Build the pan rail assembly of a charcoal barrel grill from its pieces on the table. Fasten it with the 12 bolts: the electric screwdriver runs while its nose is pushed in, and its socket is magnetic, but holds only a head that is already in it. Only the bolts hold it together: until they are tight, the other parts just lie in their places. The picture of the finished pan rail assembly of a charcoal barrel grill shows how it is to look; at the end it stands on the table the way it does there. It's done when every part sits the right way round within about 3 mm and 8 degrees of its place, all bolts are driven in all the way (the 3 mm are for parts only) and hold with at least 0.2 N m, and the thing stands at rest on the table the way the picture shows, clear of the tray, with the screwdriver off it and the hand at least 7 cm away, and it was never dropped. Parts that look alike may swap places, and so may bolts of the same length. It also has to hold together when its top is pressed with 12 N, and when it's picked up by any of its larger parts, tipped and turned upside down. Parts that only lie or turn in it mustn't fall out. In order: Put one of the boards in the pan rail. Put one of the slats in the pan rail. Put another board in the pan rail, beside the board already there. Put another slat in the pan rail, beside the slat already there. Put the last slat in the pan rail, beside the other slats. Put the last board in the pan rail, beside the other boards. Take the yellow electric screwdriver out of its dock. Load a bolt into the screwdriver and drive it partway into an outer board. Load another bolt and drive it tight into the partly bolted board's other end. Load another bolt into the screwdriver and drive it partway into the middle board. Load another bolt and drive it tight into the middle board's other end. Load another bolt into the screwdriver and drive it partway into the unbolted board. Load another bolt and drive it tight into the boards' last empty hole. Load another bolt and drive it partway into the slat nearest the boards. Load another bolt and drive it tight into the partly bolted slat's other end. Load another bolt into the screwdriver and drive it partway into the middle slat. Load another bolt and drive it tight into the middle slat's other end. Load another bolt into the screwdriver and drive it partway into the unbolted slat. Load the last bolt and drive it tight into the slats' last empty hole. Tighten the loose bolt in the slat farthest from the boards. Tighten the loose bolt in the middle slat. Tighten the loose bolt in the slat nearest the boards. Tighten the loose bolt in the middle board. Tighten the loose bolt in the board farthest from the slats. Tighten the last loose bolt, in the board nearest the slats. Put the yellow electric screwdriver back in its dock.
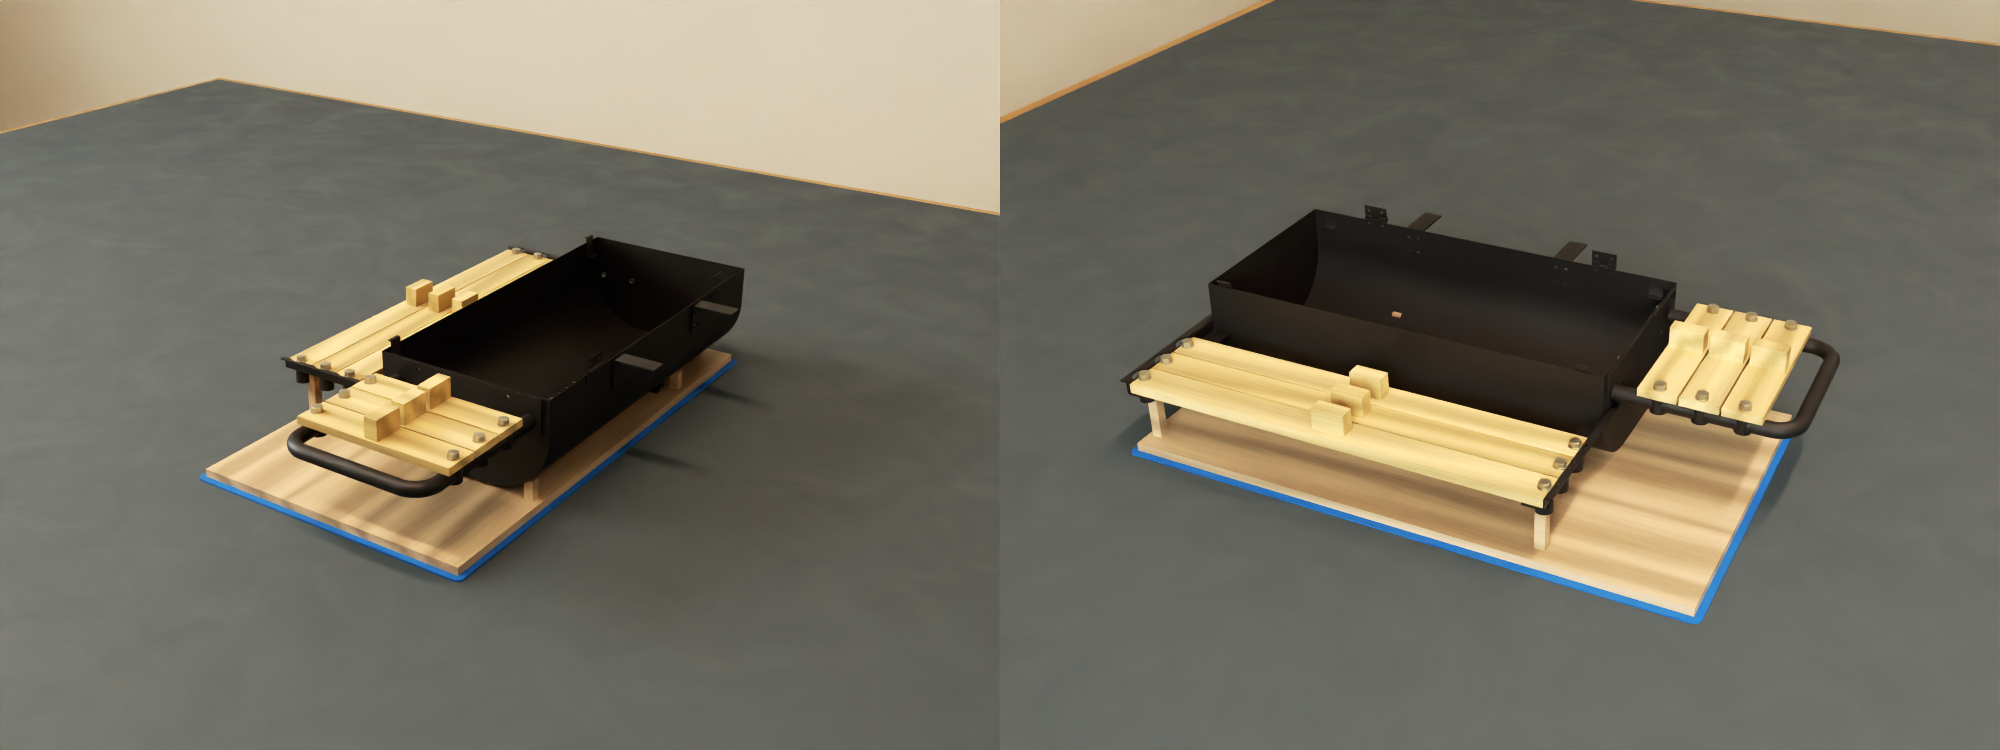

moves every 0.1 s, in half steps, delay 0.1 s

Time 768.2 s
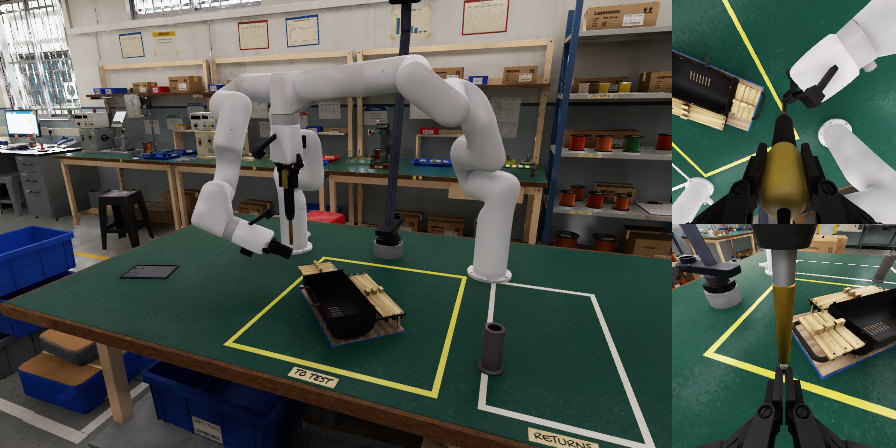C517 R460609536591542494494501400002e444491578 L464557536499600501434499575035e570501524

hold
L500500500
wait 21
L500500500
L500504500
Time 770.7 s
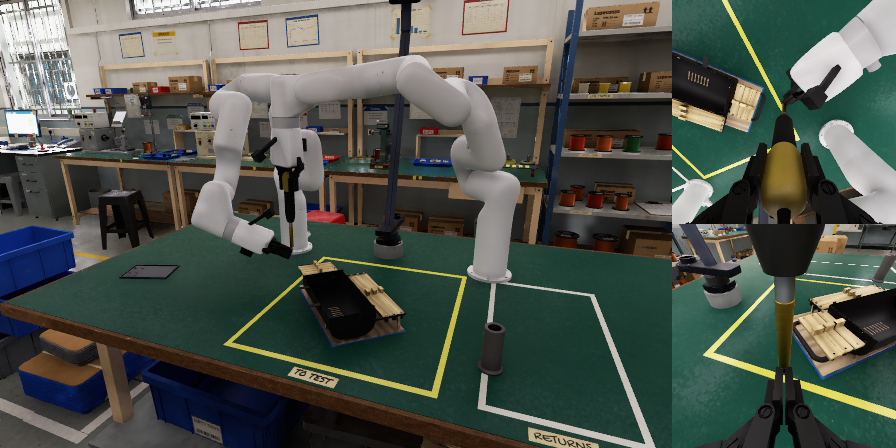C517 R460609536591542494494501400002e444491578 L464558536499600500433499575035e570501524

L500506500
L500504500
L500500500500494500500
L500500500500486500500
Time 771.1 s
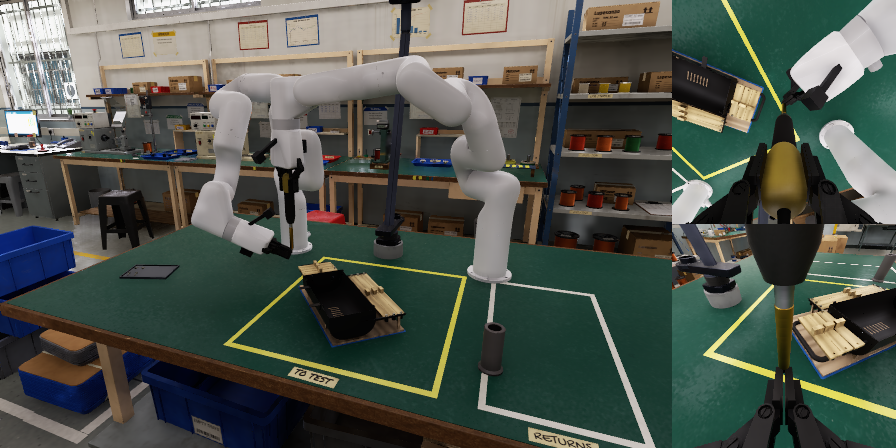C517 R460609536590542494494501400002e444491578 L464559536499600500433499574035e570501524

L500500500500484500500
L500500500500484500500
L500498500500484500500
L500498500500484500500
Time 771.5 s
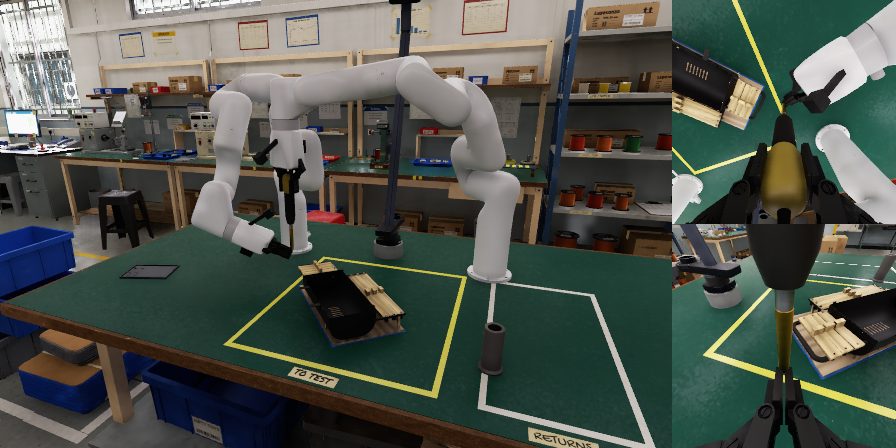C517 R460609536591542494494501400002e444491578 L464559536499600501424499565035e570501524

L500498500500484500500
L501498502498488501500
L501498502498498501500
L500498500500506500500
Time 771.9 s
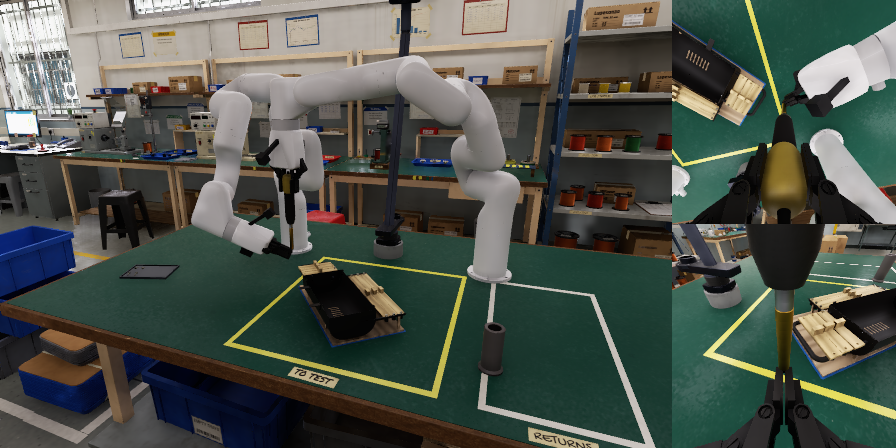C517 R460609536591542494494501400002e444491578 L464559536499600500419499559035e570501524

L499498498500506500500
hold
hold
hold
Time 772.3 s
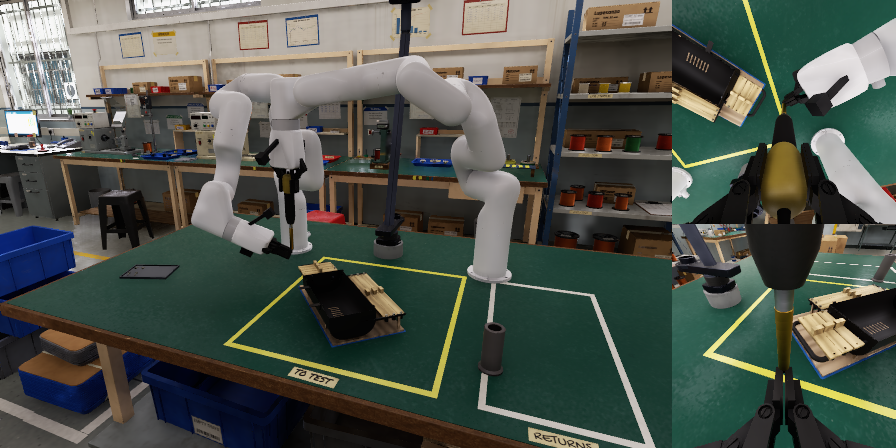C517 R460609536591542494494501400002e444491578 L464559536499600500421499562035e570501524

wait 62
R500500500500500500514
R500500500500500500506
L500496500
hold
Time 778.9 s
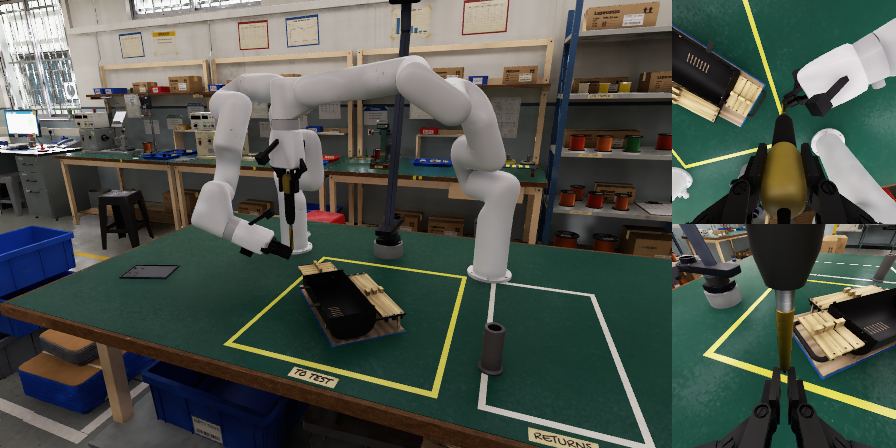C517 R460609536591542494494501400013e444491578 L464559536499600500421499562035e570501524

L501494502
R492500501 L502490499
R479498501 L503482497
R456494501 L508478480500492500500
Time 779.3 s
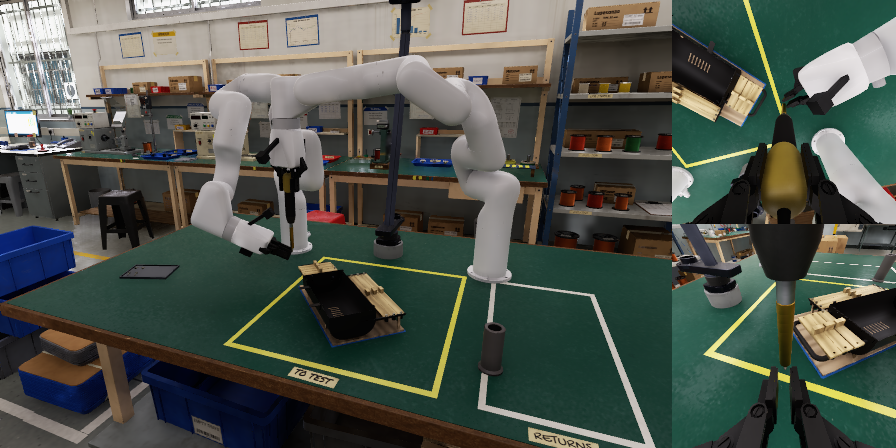C517 R458609536590542494493501400012e444492577 L464558535499600500421499562035e571500524

R437492501500500500497 L515480459500482500500
R412494504500500500505 L526492429500458500500
R398496507501500502500 L534500411502436499500
R390500507502500512500 L536506411501430497500
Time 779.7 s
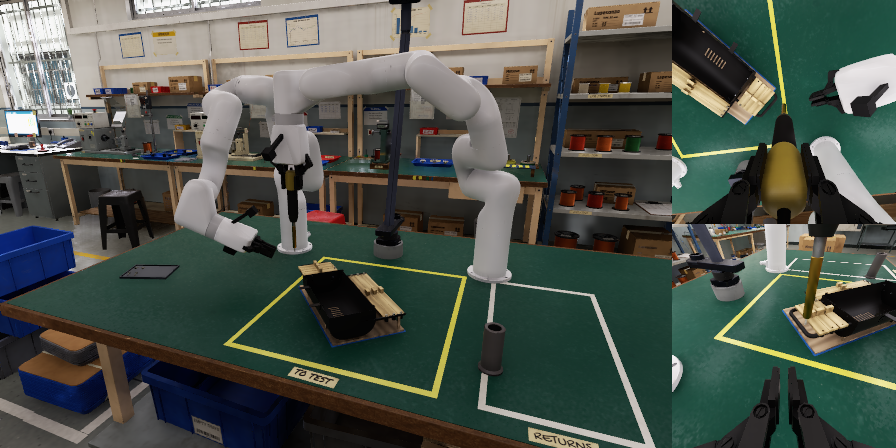C517 R441607537590543494493500400007e438494574 L469556523499600500408499538035e576497523

R390504507502500523500 L532506418499438498500
R389508506502498535500 L527508439499458498500
R387510504504500545500 L520506450498474501500
R396508501504506547500 L513508472500488500500
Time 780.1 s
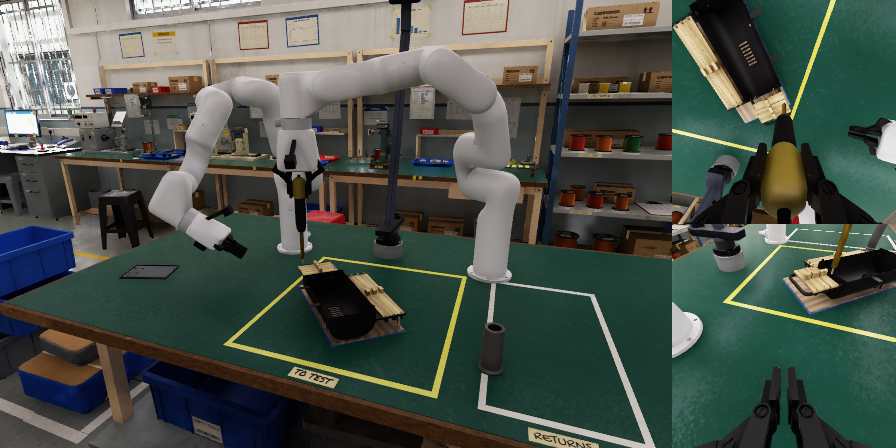C517 R419609538579562495493500400007e437494576 L474558509500600500400500506035e580495522

R407508501505516545500 L507508489
R427508498506536536500 L502508499
R442506497506556530500
R453506500508568523500
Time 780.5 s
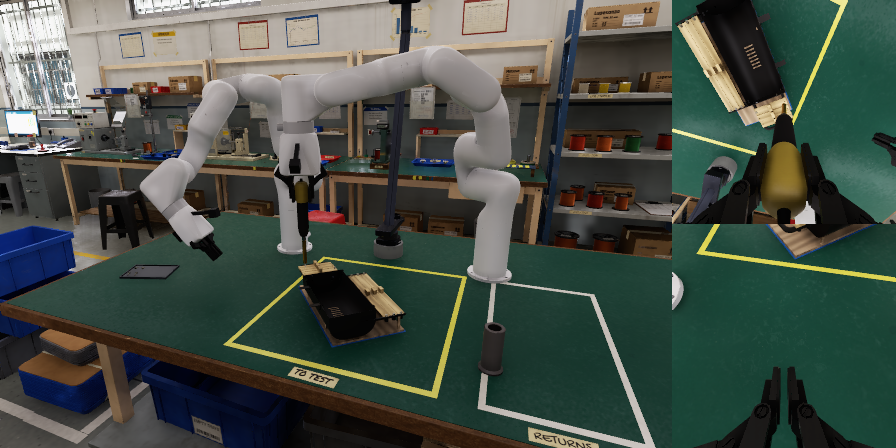C517 R402610539557580483470501405007e441491583 L475559508500600500400500504035e581495522

R461504497509574518500
R465504498510576516500
R468502499509576514500
R468502501510576511500
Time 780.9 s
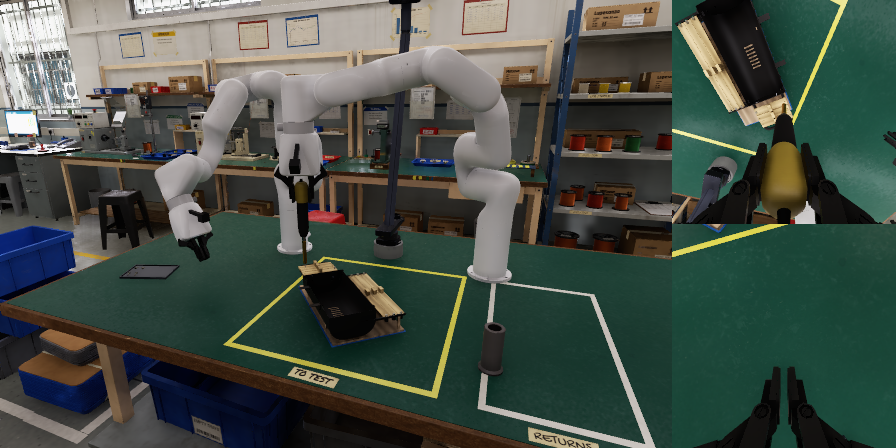C517 R394611538534587465426501432007e447488592 L475559508500600500400500504035e581495522

R469504503512578510500
R470504500516578509500
R470504500515578507500
R468504501516578503500
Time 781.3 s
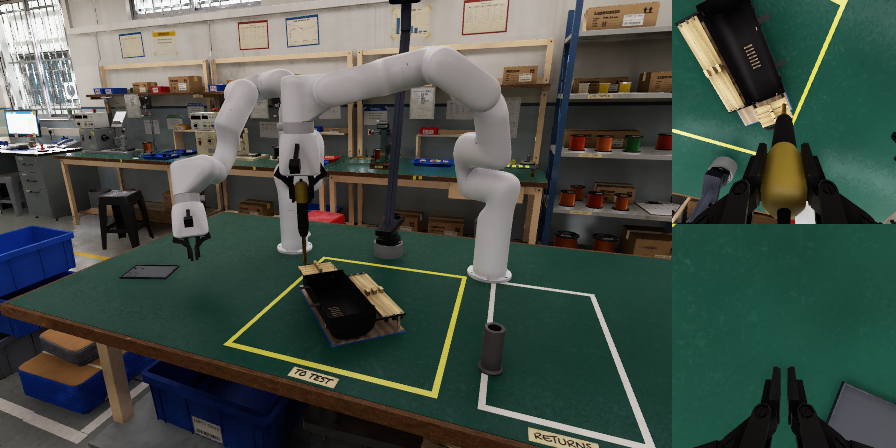C517 R386612539505593463401501487007e452488597 L475559508500600500400500504035e581495522

R468504501515578501500
R468504501517578500500
R469504503516578498500
R467504501515578495500
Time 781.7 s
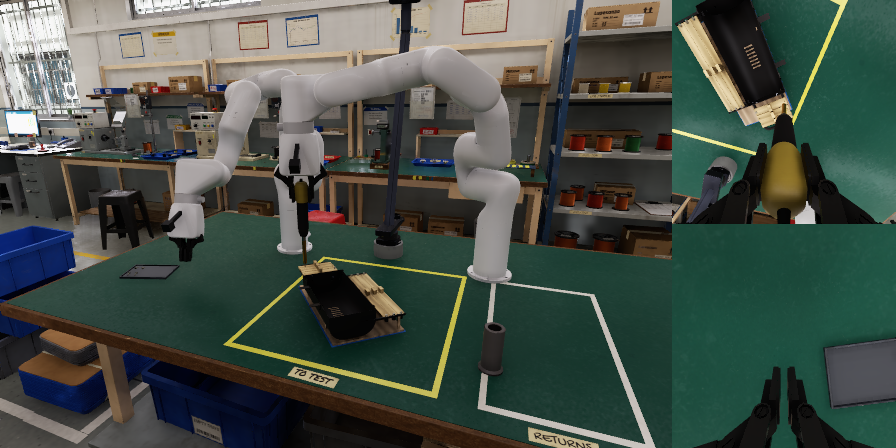C517 R379612539489596476409500541007e452488595 L475559508500600500400500504035e581495522

R467502501513578493500
R470504504512576492500
R467502503511578490500
R468502505510578486500
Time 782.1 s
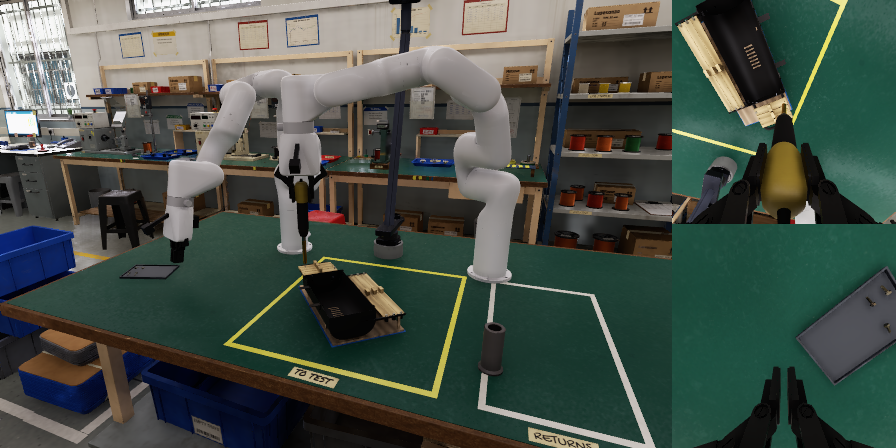C517 R373613540487599491443500582007e448488590 L475559508500600500400500504035e581495522

R469502503507576485500
R468502505505576485500
R470502504505576485500
R469502503503576484500
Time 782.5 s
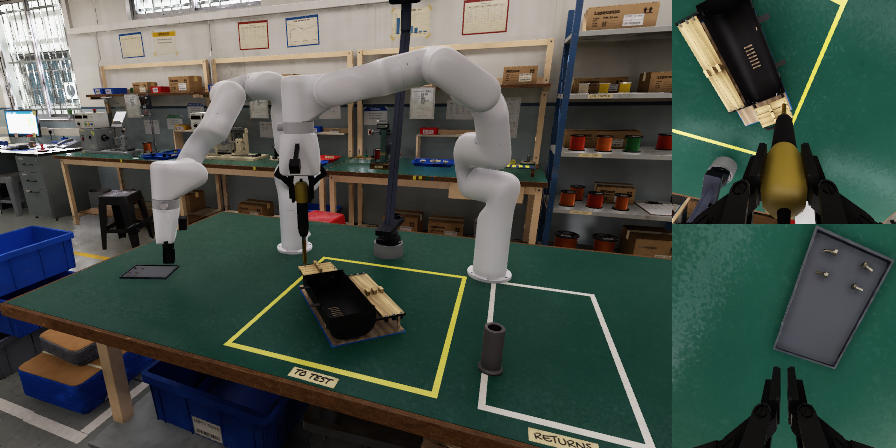C517 R367613541495600500494500600007e442490585 L475559508500600500400500504035e581495522

R470502500498576484500
R469502503496576484500
R469500503495576485500
R468502501493576486500
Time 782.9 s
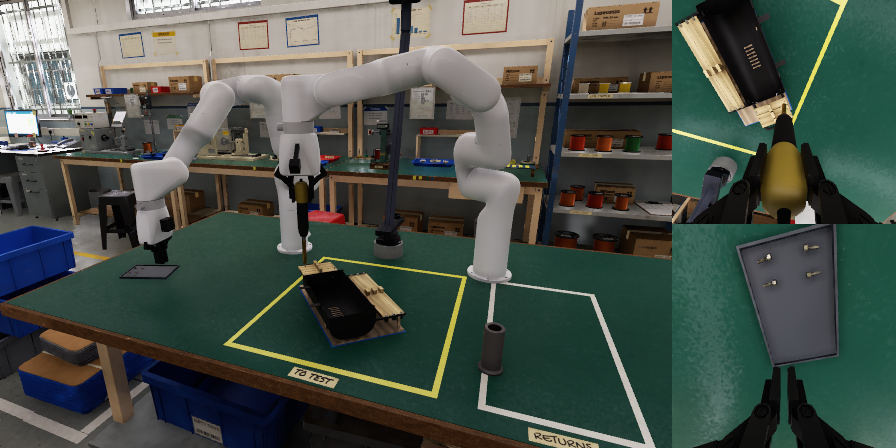C517 R361614541505600498541500591007e436493580 L475559508500600500400500504035e581495522

R468502501491576486500
R468502501490576489500
R468500499490576491500
R468502499489576493500
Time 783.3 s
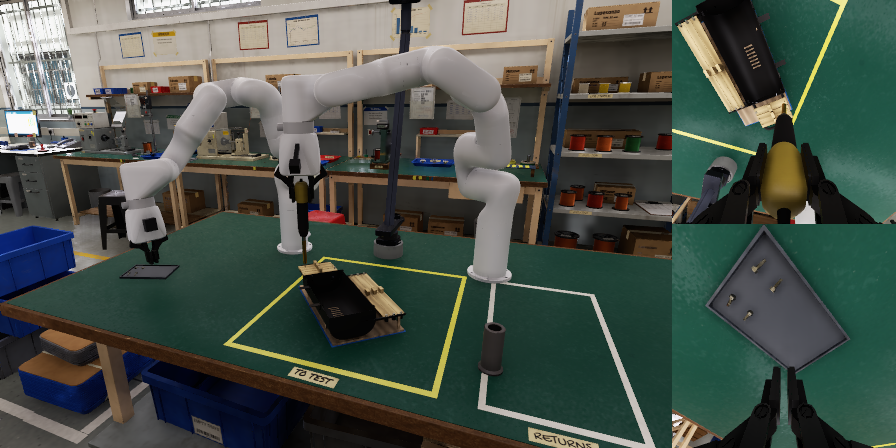C517 R354614541509599486586499551007e431495578 L475559508500600500400500504035e581495522

R462502501488576496500
R454504502489576498500
R447506500490572497500
R448506502492552501500
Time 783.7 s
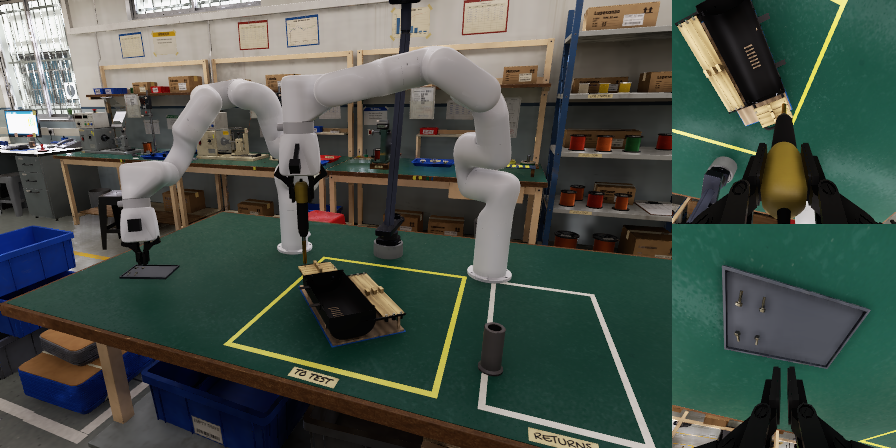C517 R346615541502597477600500507007e428497577 L475559508500600500400500504035e581495522

R455510504496532499500
R472512499498512501500
R487512498
hold
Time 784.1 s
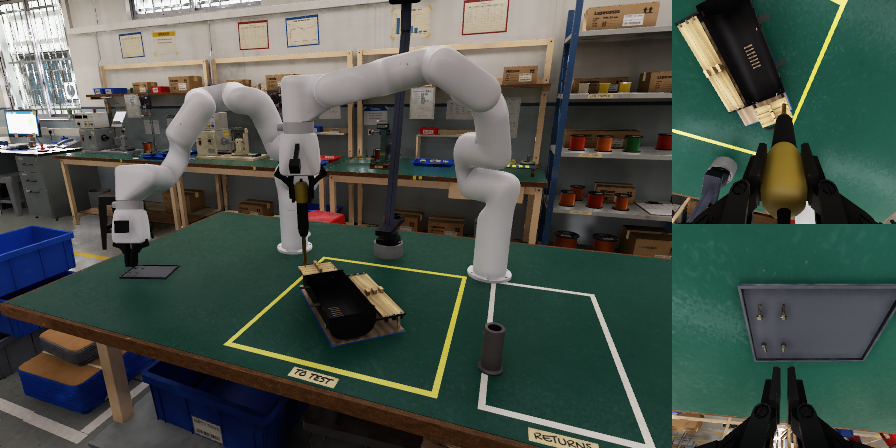C517 R339617541499597475600499493007e425499575 L475559508500600500400500504035e581495522

hold
hold
hold
hold
hold
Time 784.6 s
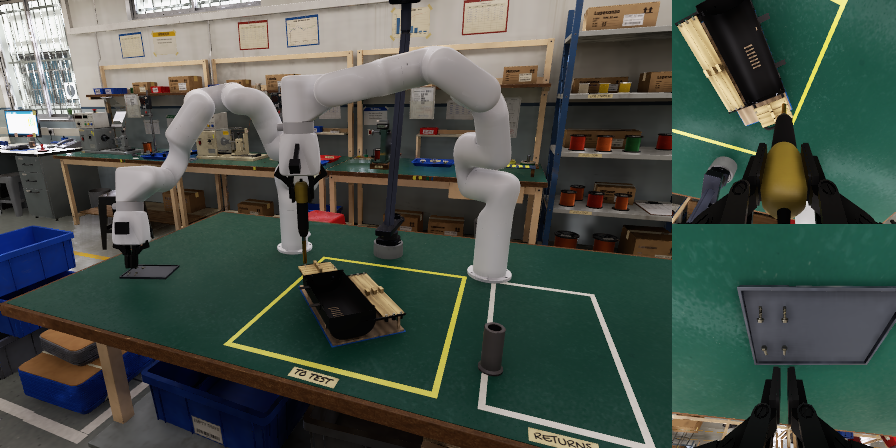C517 R339617541498597475600500493007e424500575 L475559508500600500400500504035e581495522

hold
hold
hold
hold
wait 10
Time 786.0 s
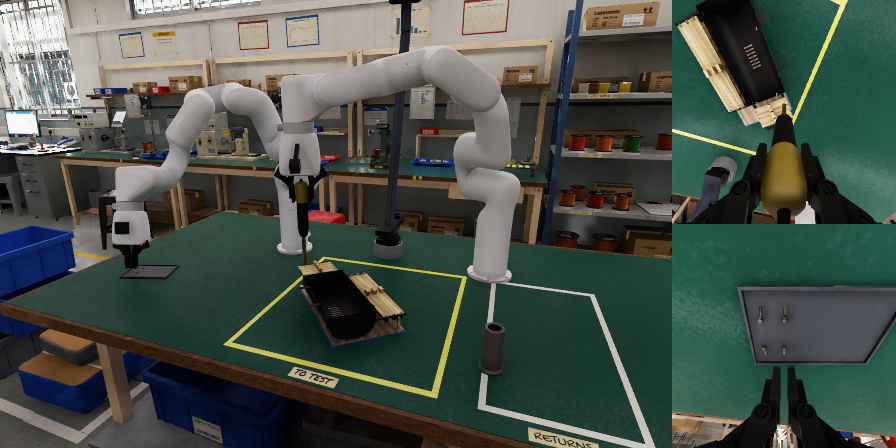C517 R339617541498597475600500493007e424500575 L475559508500600500400500504035e581495522

hold
hold
hold
hold
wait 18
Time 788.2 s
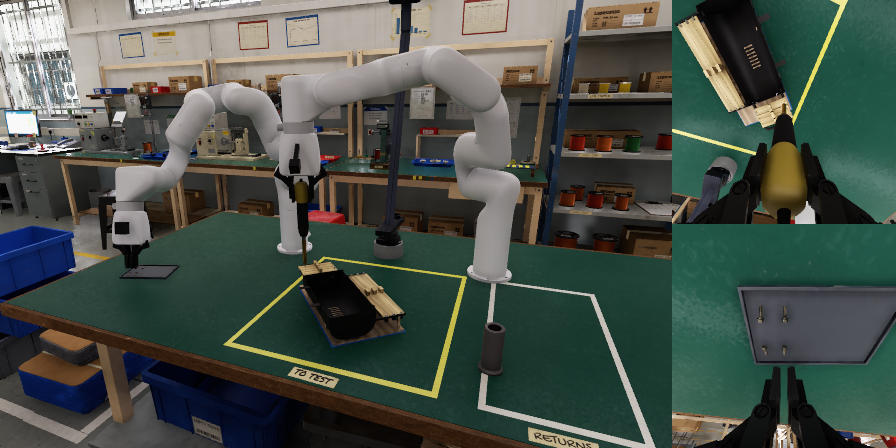C517 R339617541498597475600500493007e424500575 L475559508500600500400500504035e581495522

hold
hold
hold
hold
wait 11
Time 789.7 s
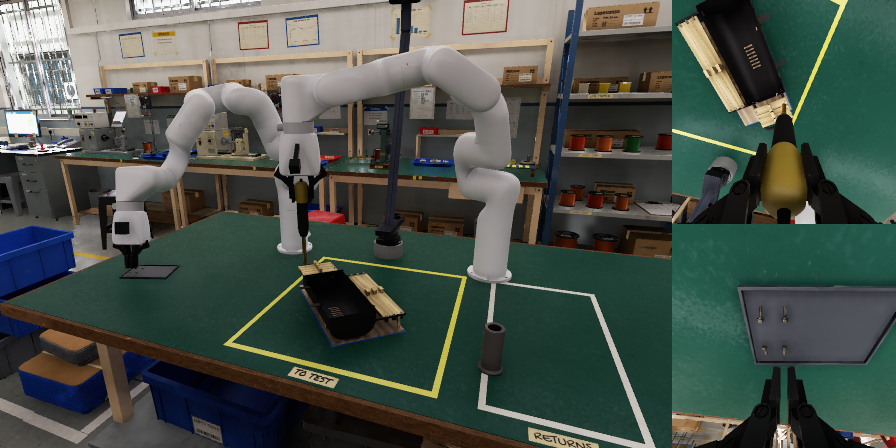C517 R339617541498597475600500493007e424500575 L475559508500600500400500504035e581495522

hold
hold
hold
hold
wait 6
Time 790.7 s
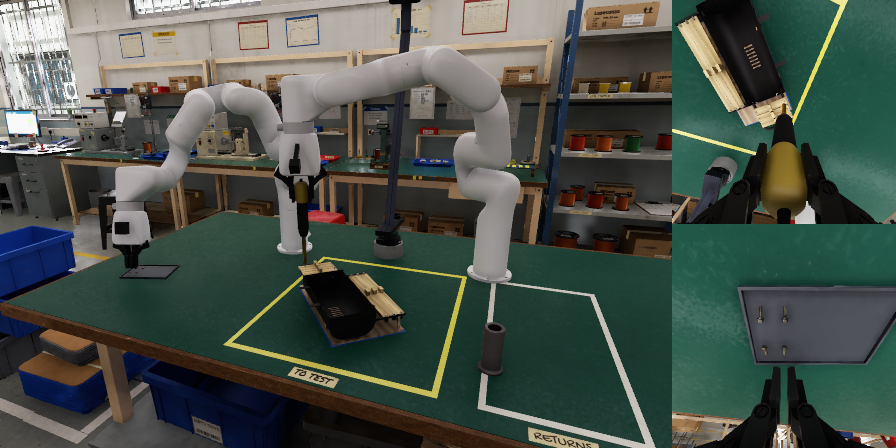C517 R339617541498597475600500493007e424500575 L475559508500600500400500504035e581495522

hold
hold
hold
hold
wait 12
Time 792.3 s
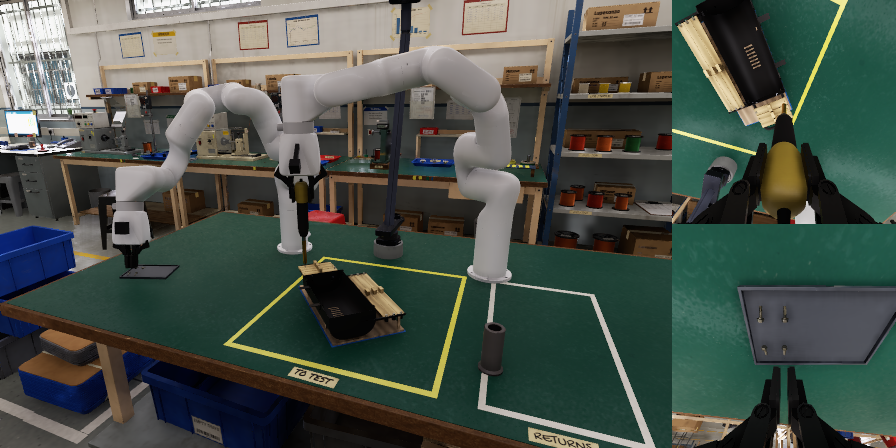C517 R339617541498597475600500493007e424500575 L475559508500600500400500504035e581495522

hold
hold
hold
hold
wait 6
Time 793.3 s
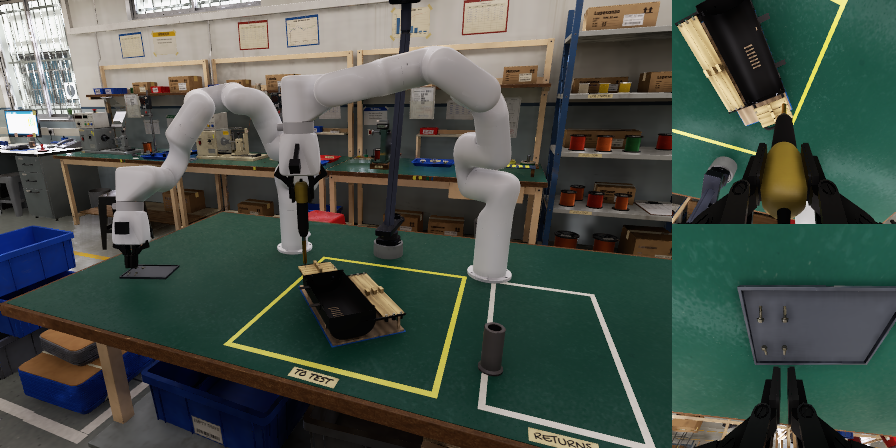C517 R339617541498597475600500493007e424500575 L475559508500600500400500504035e581495522

hold
hold
hold
hold
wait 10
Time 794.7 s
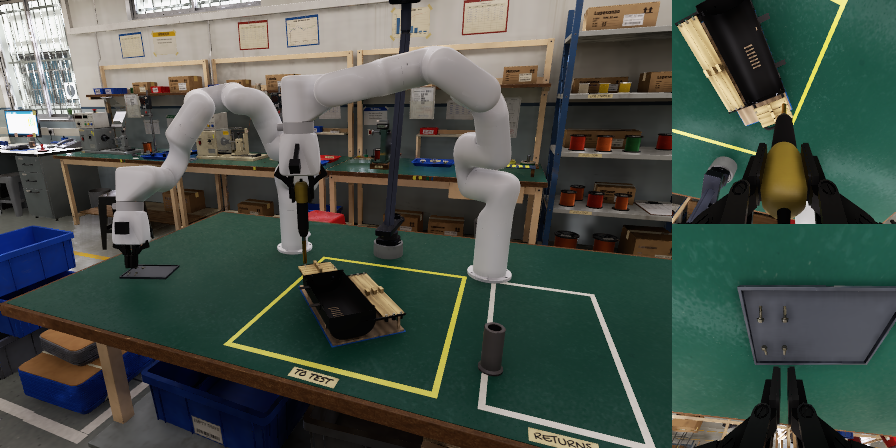C517 R339617541498597475600500493007e424500575 L475559508500600500400500504035e581495522

hold
hold
hold
hold
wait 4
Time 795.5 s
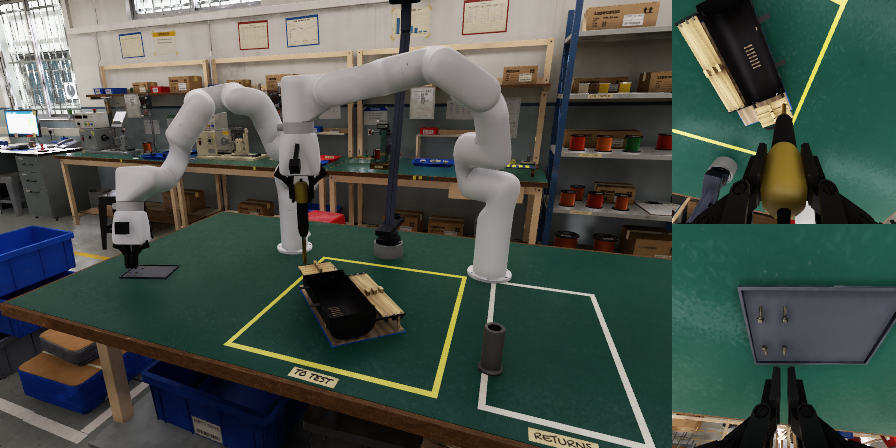C517 R339617541498597475600500493007e424500575 L475559508500600500400500504035e581495522

hold
hold
hold
hold
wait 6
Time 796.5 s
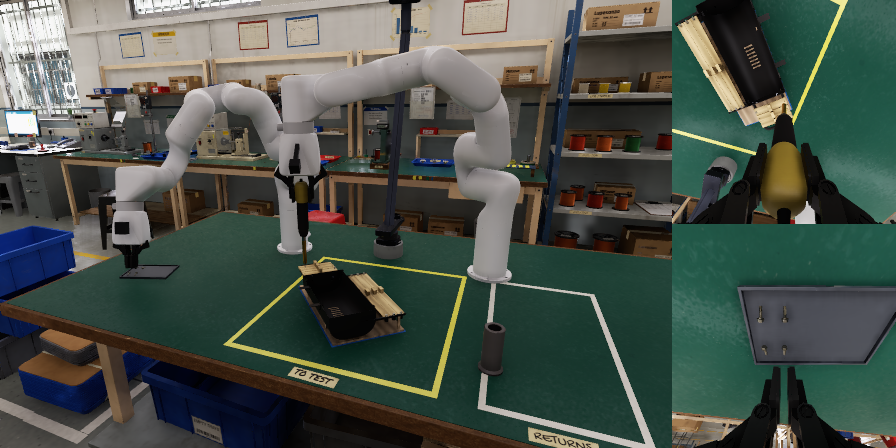C517 R339617541498597475600500493007e424500575 L475559508500600500400500504035e581495522

hold
hold
hold
hold
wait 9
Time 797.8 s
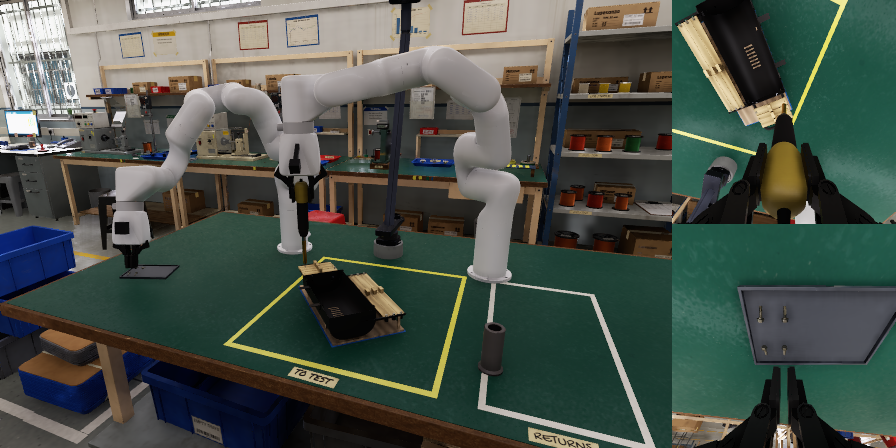C517 R339617541498597475600500493007e424500575 L475559508500600500400500504035e581495522

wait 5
R500502500
R500508500 L500502500
R502516499500498500500 L500508500
R501522497500496500500 L499514498
R502524499500494500500 L497516499
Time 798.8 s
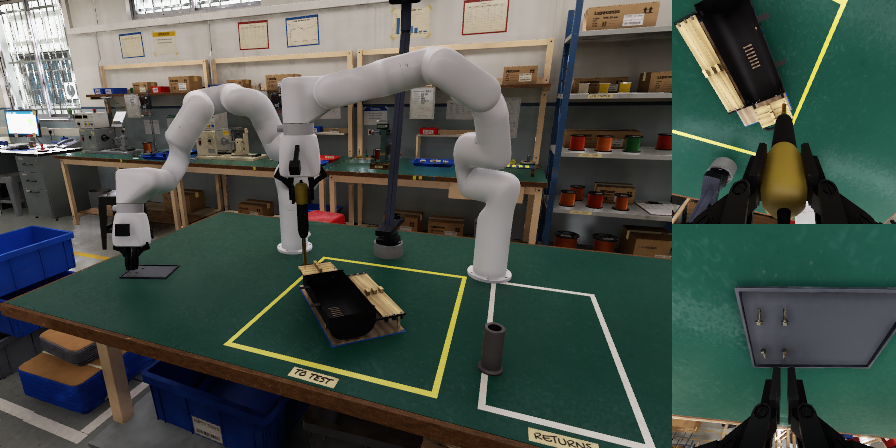C517 R339621541499597475600500495007e423501574 L475561508500600500400500504035e581495522

R502520499 L497512499
R500512500 L500508500
R501508497500498500500 L500502500
hold
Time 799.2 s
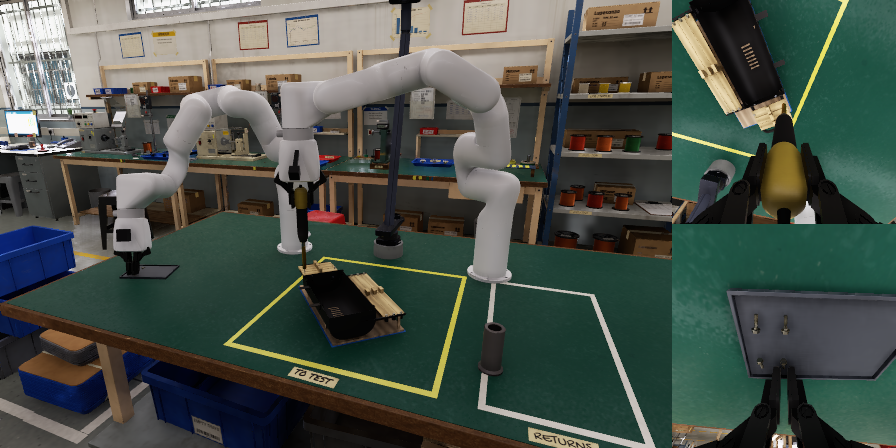C517 R340623541499597475600500497007e422502573 L475563508500600500400500504035e581495521

hold
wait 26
L500502500
L500506500
L500508500
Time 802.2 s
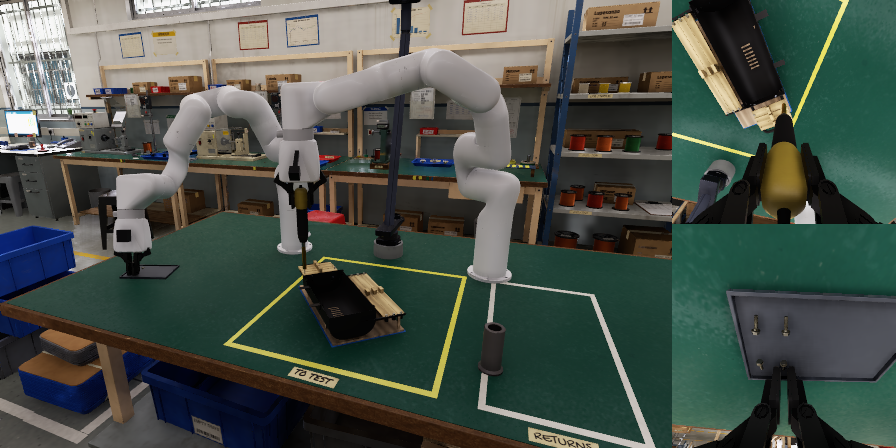C517 R340623541499597474600500497007e422502573 L475564508500600500400500504035e581495521

L500504500
hold
L500500500
hold
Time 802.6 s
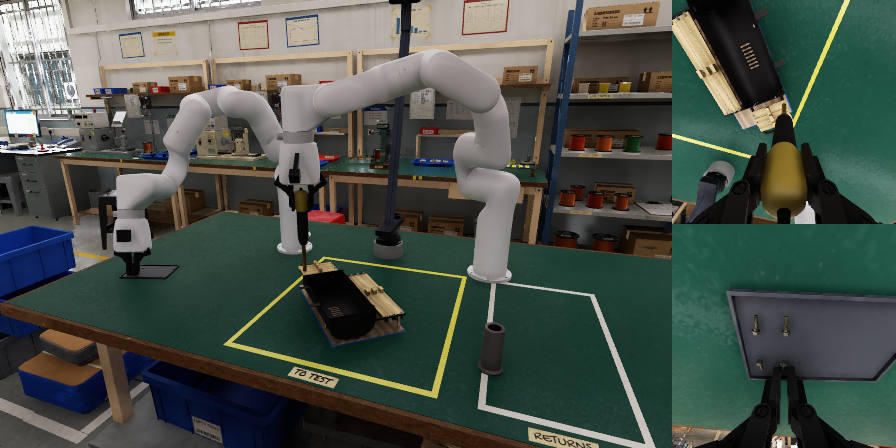C517 R340623541499597474600500497007e422502573 L475565508500600500400500504035e580495521

hold
Le502500493
hold
L500498500
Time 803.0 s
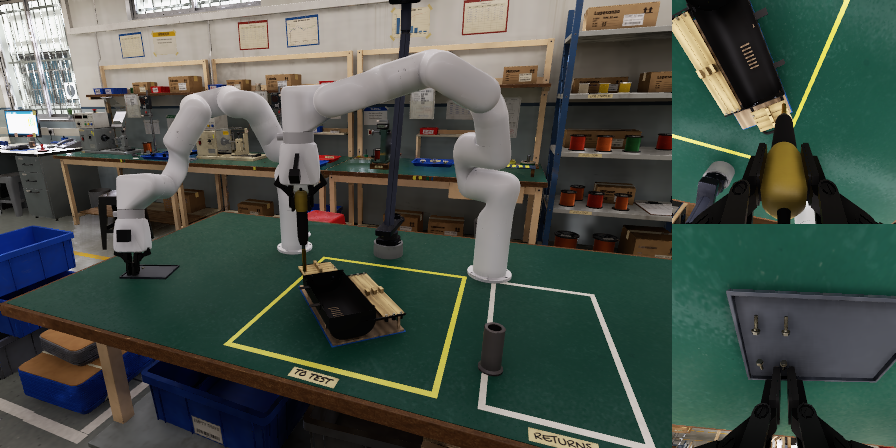C517 R340623541499597475600500497007e422502573 L475565508500600500400500504035e581496520

hold
hold
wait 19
R500502500
R500504500 L500500500
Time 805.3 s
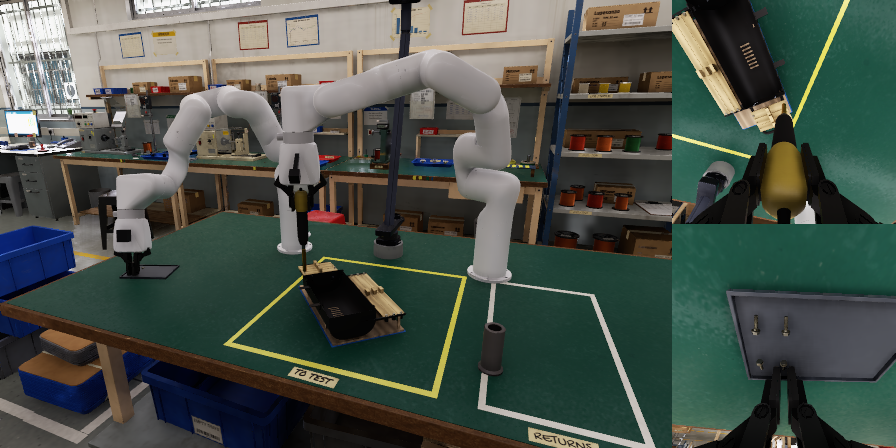C517 R340623541499597474600500497007e421502573 L475565508500600500400500504035e581496520

R500506500 L500502500
R500506500 L500502500
R500506500 L500502500
L500502500
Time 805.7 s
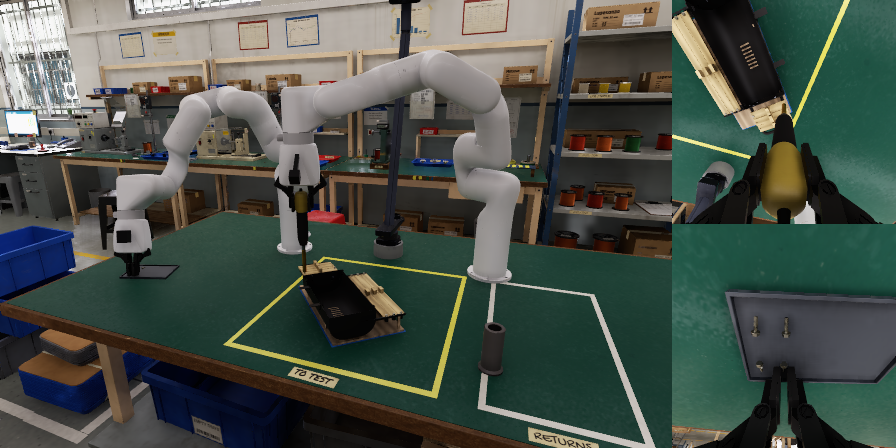C517 R340624541499597474600500497007e421502573 L475565508500600500400500504035e580496520

R500504500
R500504500500500500495 L500504500
hold
L500502500
R502502499
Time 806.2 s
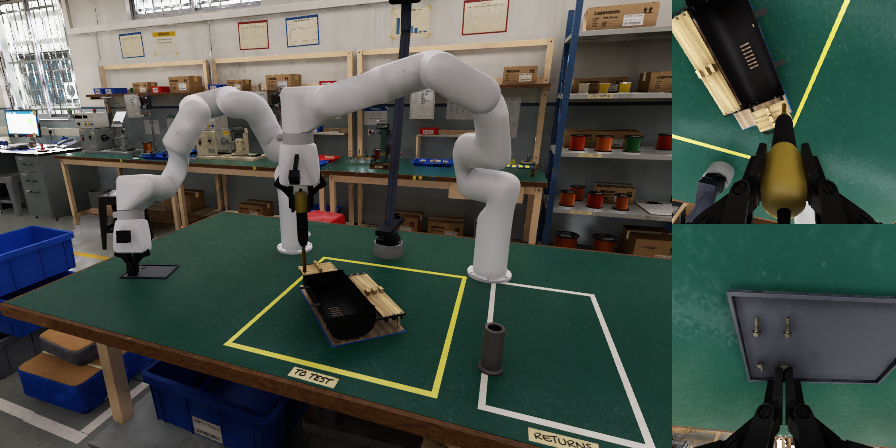C517 R339624541499597475600500497002e421502573 L475565508500600500400500504035e580496520

hold
L500500500
R502504499
hold
hold
hold
L500498500
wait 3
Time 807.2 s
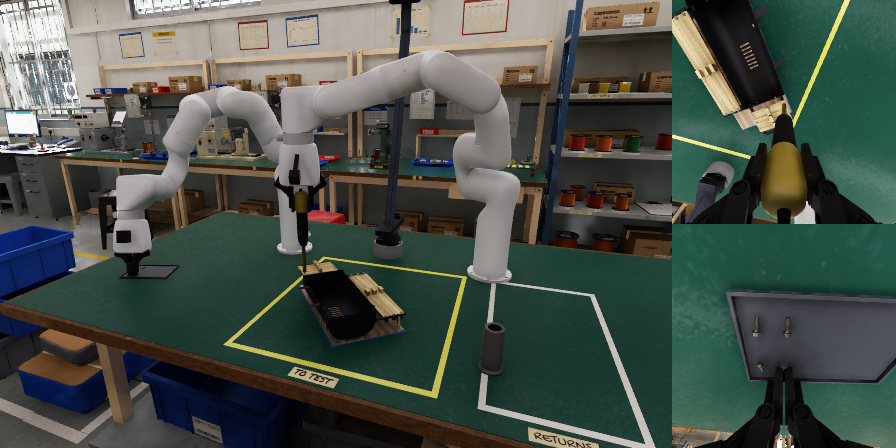C517 R339624541499597475600500497002e421502573 L475565508500600500400500504035e581496520

hold
Re505504483
hold
hold
hold
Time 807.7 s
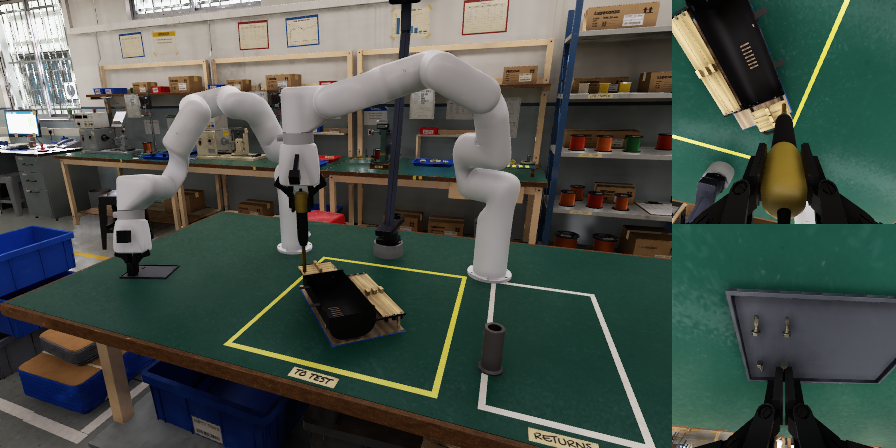C517 R339624541499597475600500497002e422503571 L475565508500600500400500504035e580496520

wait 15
L500500500
hold
L500502500
hold
hold
hold
hold
hold
hold
hold
Le502500493
hold
hold
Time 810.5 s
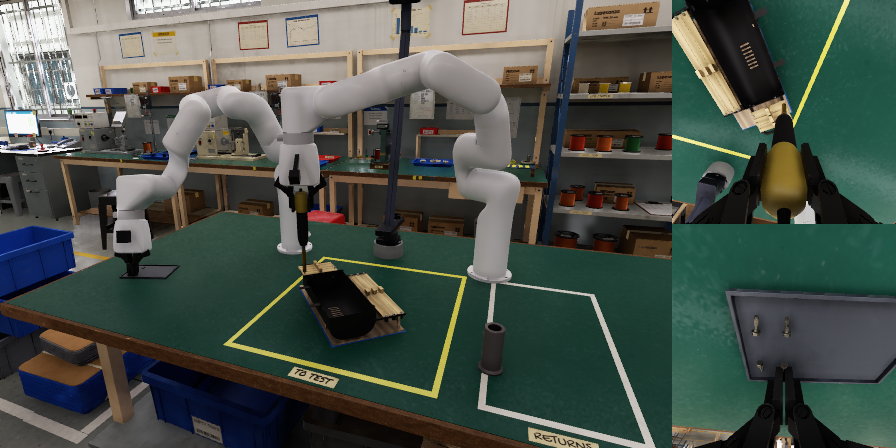C517 R339624541499597475600500497002e422503571 L475565508500600500400500504035e581496520

hold
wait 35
R501502502
R503492501 L500504500
R504482501 L499508498
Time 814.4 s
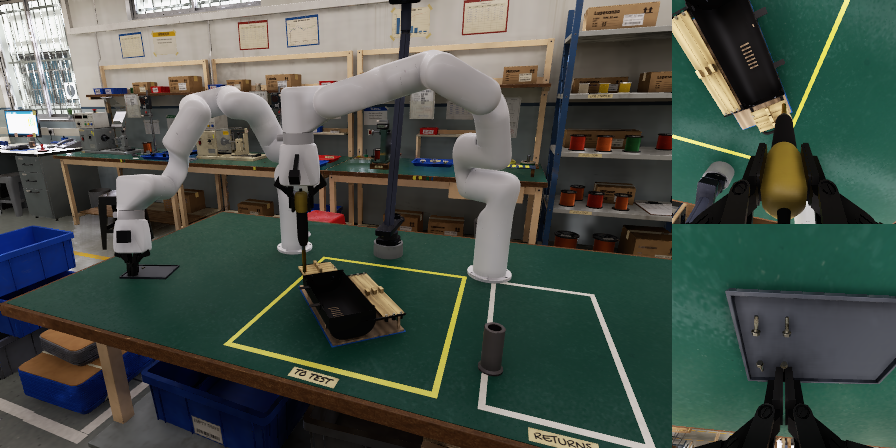C517 R340623541499597475600500497002e422502571 L475566508500600500400500504035e581496519

R516470498498496501500 L501510497
R535470496500486500500 L501512497
R552478498500464500500
R561488497500440500500 L500510500
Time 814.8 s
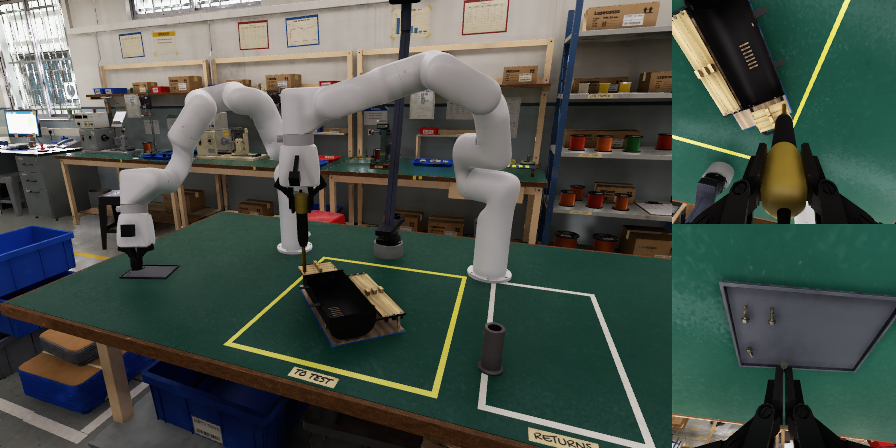C517 R348618540503597474599500514002e428498574 L475566508500600500400500504035e580496519

R557496499500426500500 L500510500
R552498496499422498500
R544498499501420497500
R540498500502422499500
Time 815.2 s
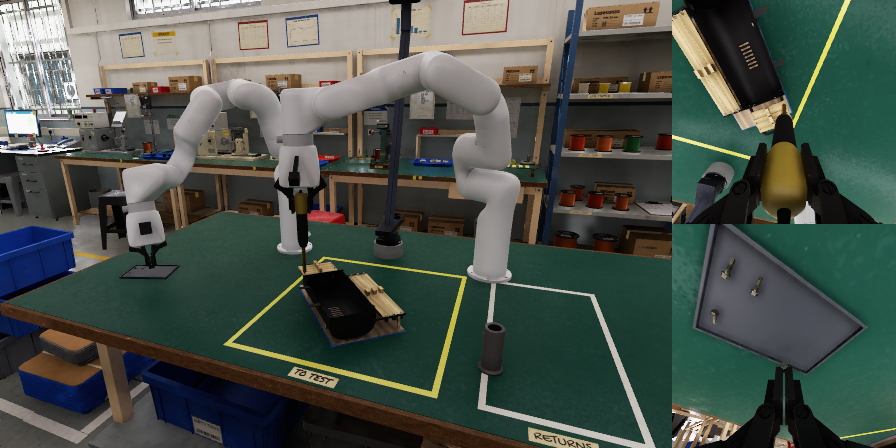C517 R358617540517597480577500564002e429496577 L475566508500600500400500504035e580496519

R542498498500420500500 L500510500
R543498502500420500500
R543498502501420497500
R542496498502420499500
